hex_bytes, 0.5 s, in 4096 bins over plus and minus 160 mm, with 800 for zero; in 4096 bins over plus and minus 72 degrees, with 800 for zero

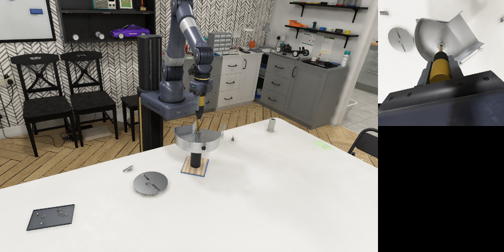R 72 445 1048, 0 100 0, 65 0 76, 36. Base. Camera 776, 2 46 89, 100 -5 0

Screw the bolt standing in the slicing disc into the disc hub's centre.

80C804864800800800FFF800800800
